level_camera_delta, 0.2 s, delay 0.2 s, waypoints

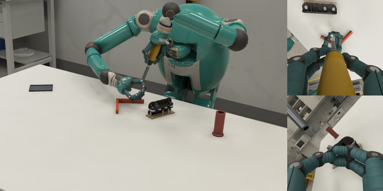R 33 688 1688, 76 6 -65, -51 68 -53, 0, tips 0 -7 129, 12 5 131, -12 3 129. L 56 519 1659, -29 94 19, -79 -12 -61, 22, tips 0 20 145, 12 -18 146, -12 -20 147. Base. Camera 772, 2 38 92, 100 -5 0

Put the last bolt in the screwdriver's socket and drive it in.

R500500500t500502499i500497499m500499500 L494507511491502494485t500482492i500513495m500515494 B500500500
